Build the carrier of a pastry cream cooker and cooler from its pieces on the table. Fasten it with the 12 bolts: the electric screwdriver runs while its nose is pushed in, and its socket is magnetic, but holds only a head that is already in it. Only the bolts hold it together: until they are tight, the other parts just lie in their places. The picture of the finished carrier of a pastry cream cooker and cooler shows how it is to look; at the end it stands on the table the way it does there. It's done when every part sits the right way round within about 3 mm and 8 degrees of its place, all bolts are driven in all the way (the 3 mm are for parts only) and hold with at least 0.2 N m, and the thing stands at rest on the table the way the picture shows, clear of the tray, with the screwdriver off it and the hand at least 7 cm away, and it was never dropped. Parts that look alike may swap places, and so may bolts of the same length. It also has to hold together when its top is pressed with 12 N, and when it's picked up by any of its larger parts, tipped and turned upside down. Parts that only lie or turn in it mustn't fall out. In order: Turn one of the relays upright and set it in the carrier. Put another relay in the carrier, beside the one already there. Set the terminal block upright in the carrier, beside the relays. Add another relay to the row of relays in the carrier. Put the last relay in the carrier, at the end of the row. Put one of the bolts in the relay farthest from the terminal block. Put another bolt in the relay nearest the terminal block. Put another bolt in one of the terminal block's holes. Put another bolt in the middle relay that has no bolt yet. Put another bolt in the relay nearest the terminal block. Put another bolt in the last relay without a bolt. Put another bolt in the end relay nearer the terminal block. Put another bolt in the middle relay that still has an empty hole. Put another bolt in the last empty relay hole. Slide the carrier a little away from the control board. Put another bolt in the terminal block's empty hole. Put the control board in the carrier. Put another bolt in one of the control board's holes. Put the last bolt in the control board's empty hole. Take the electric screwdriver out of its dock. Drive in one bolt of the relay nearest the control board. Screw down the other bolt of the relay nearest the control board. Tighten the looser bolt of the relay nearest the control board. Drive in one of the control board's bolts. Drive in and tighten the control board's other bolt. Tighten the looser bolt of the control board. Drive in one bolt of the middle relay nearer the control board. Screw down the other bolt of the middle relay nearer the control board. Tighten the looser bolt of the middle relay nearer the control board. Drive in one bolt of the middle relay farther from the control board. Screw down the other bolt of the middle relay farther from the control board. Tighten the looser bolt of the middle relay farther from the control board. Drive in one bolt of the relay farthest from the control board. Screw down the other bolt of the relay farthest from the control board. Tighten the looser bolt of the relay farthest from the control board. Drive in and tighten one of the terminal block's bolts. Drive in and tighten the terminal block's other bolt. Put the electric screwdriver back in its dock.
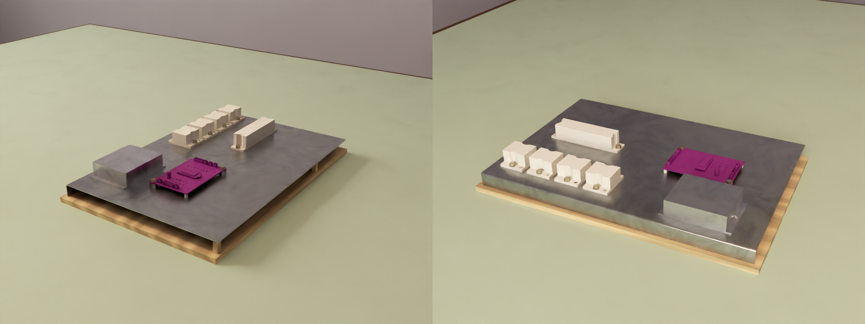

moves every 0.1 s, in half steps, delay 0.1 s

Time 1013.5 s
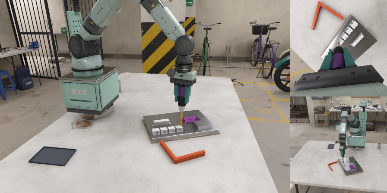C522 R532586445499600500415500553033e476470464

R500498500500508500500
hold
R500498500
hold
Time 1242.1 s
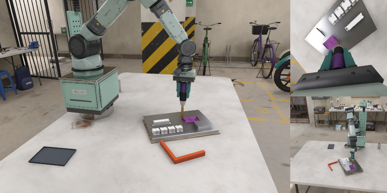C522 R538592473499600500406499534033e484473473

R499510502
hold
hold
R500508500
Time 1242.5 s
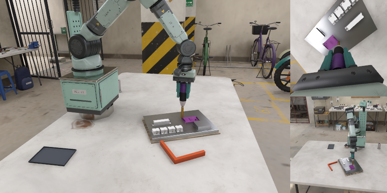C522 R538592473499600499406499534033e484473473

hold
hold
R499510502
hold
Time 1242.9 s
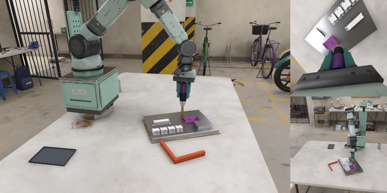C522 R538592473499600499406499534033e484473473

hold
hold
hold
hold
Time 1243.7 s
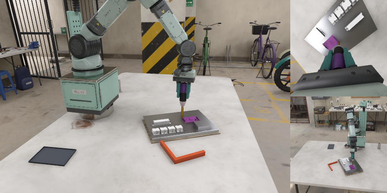C522 R538592473499600499406499534033e484473473

hold
hold
hold
hold
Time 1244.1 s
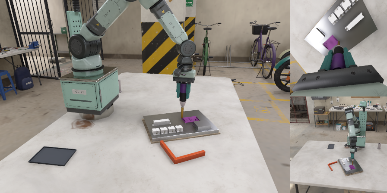C522 R538592473499600499406499534033e484473472

hold
hold
hold
hold
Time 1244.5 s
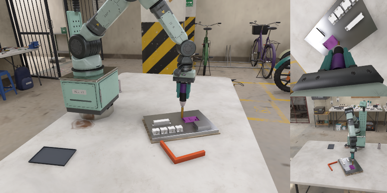C522 R538592473499600499406499534033e484473472

hold
hold
hold
hold
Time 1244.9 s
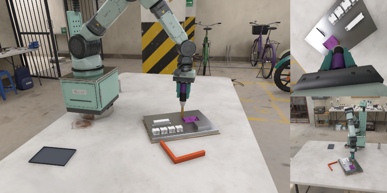C522 R538592473499600499406499534033e484473472

hold
hold
hold
hold
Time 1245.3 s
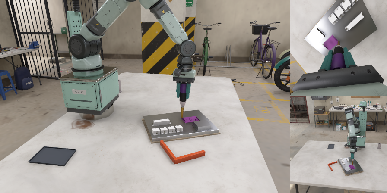C522 R538592473499600499406499534033e484473472

hold
hold
hold
hold
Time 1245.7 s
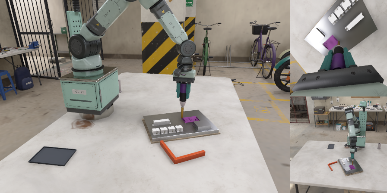C522 R538592473499600499406499534033e484473472

hold
hold
hold
hold
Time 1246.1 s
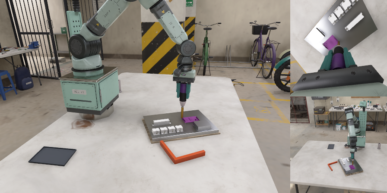C522 R538592473499600499406499534033e484473472

hold
hold
hold
hold
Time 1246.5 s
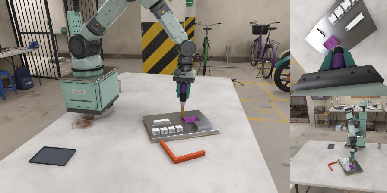C522 R538592473499600499406499534033e484473472

hold
hold
hold
hold
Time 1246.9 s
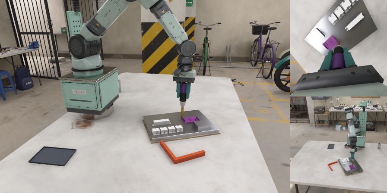C522 R538592473499600499406499534033e484473472

hold
hold
hold
hold
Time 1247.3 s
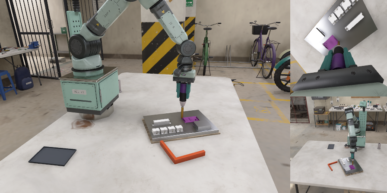C522 R538592473499600499406499534033e484473472

hold
hold
hold
hold
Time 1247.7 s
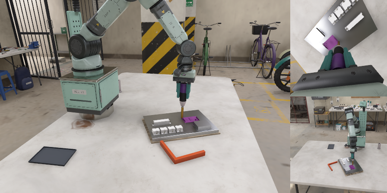C522 R538592473499600499406499534033e484473472

hold
hold
hold
hold
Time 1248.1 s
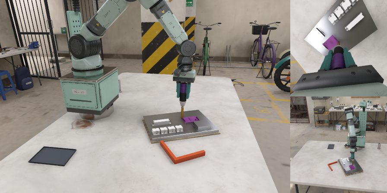C522 R538592473499600499406499534033e484473472

hold
hold
R500506500
R500504500
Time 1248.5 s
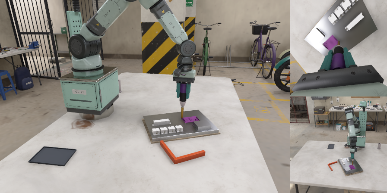C522 R538592473499600499406499534033e484473472

R500496500
R499488502
R499482502
R500476500
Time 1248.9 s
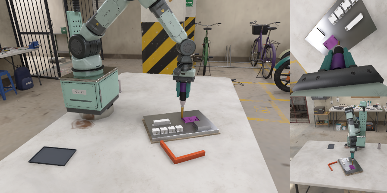C522 R538591473500600499406500534033e483472472

R505478498
R510488497
R519494495500498500500
R534498490500496500500
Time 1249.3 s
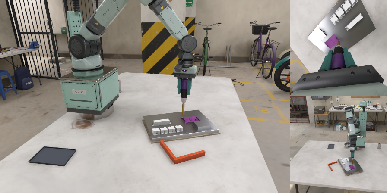C522 R540588472500600500406500534033e482471472

R549498485500494500500
R563498482500492500500
R563498482500492500500
R553500485500494500500
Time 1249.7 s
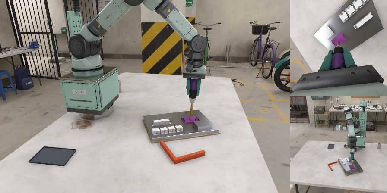C522 R551587469499600500404499529033e486477470

R539500488
R526498493499498497500
R517498496
R505498498500498500500
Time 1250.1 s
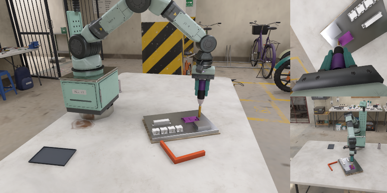C522 R559588467500600499404500527033e491483469

hold
R500498500
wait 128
R498502495
R496504488
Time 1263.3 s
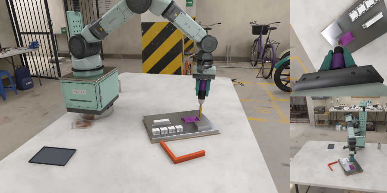C522 R559588467499600500404500527033e491484469

R495506490
R500506496
R500506500
R500506500
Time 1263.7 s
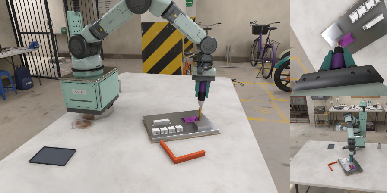C522 R558589465499600500404500526033e491484468

R500506500
R500506500
R500504500
R500504500
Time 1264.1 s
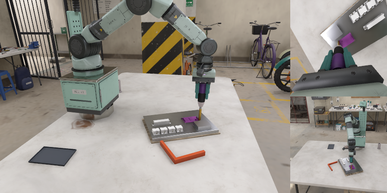C522 R558591465499600500404500527033e492485468

R500504500
R500504500
R500506500
R500508500
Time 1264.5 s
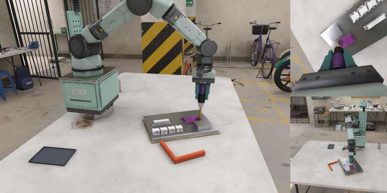C522 R558591465499600499404500527033e492486468

hold
R499508502
hold
hold
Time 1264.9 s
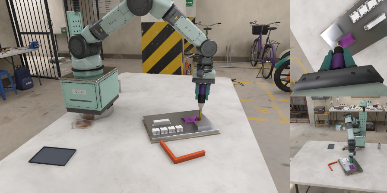C522 R558592465499600499404499527033e492486468

R500508500
hold
R500508500
R499510502
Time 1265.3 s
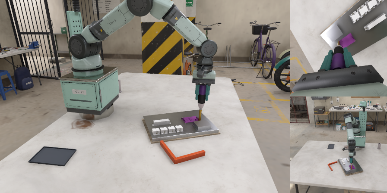C522 R559592465499600499403499526033e492486468

hold
hold
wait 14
R500506500
R500500500
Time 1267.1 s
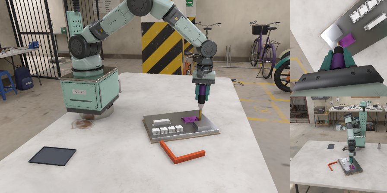C522 R558592465499600499404499527033e492486468

R497486501
R497468501
R496446500
R491430496500502500500
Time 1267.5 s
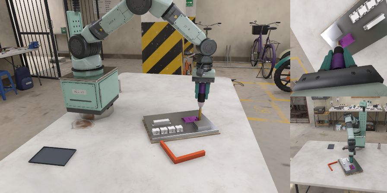C522 R558589465500600499404500526033e491484468

R478434489500506500500
R462458483500512500500
R442482477500516500500
R424500470500520500500
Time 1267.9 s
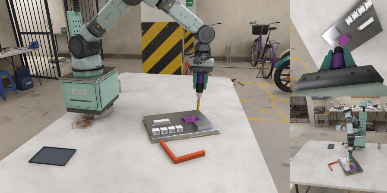C522 R554577463500600499405500531033e484475468

R416512469502524501500
R412520467502524501500
R421522471499522502500
R430524475499518502500
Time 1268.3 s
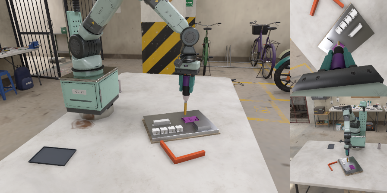C522 R536580456500600500411500546033e475468466

R443524480500514500500
R457520483500512500500
R472518489500508500500
R485516494
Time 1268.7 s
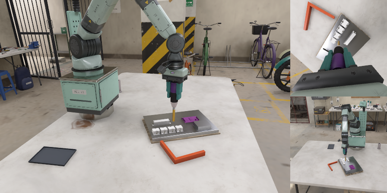C522 R524585452500600500417500556033e471465464

R494510498
hold
R500500500
hold
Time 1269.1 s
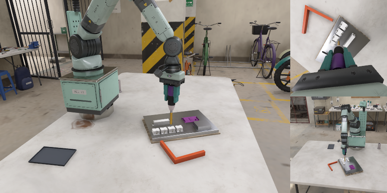C522 R522587451500600500418500557033e471466464

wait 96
R499498497500502500500
R494502493500504500500
R491504490500504500500
R494506493500506500500
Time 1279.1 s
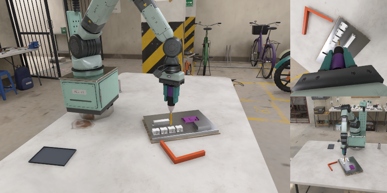C522 R521588450500600500419500559033e471466463

R499504497
R500506500
R500506500
R500504500
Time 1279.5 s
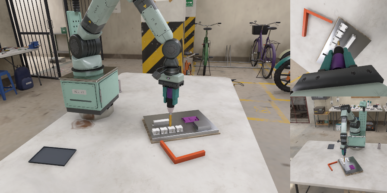C522 R521589450500600500420500560033e471467463

R501502498
R501502498
hold
R500502500
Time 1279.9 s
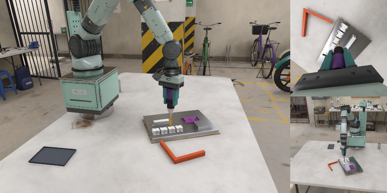C522 R521590449500600500420500560033e472467462

R500502500
R500502500
hold
R500500500
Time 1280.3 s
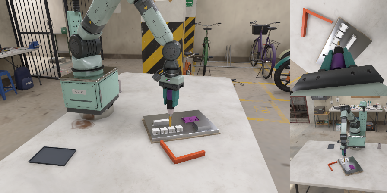C522 R521591449500600500420500560033e472468462

hold
hold
hold
hold
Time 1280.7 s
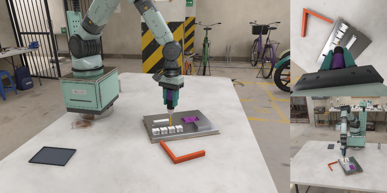C522 R521591449500600499420500560033e472468462

hold
hold
hold
hold
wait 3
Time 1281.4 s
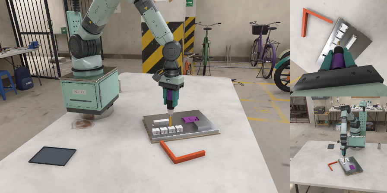C522 R521591449500600499420500560033e472468462

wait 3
R500500500
R500504500
R500506500
R500506500500502500500
R500506500
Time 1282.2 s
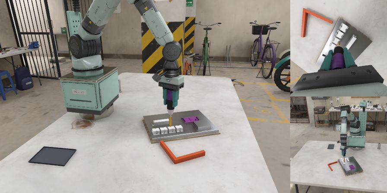C522 R521592449500600500420500560033e473468462

R500508500
hold
R500508500
hold
